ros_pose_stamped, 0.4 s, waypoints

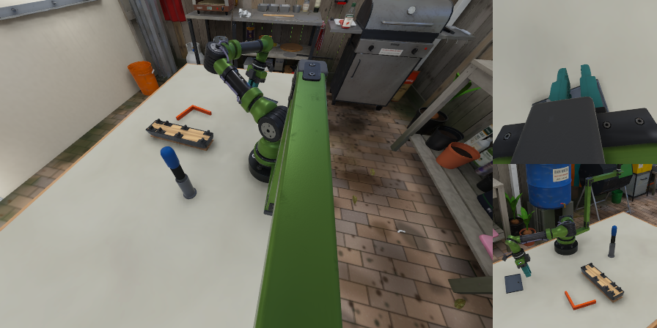R 167 -400 86, 25 20 -95, 83 -54 11, 18. Camera -3 427 540, 14 -60 -78, -97 -23 0
pose: {position: {x: 0.1673, y: -0.3996, z: 0.0861}, orientation: {x: -0.864, y: -0.477, z: -0.161, w: 0.028}}
gripper: {position: 0.0180}

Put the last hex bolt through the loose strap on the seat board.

pose: {position: {x: 0.1158, y: -0.4440, z: 0.0606}, orientation: {x: -0.946, y: -0.274, z: -0.166, w: 0.050}}
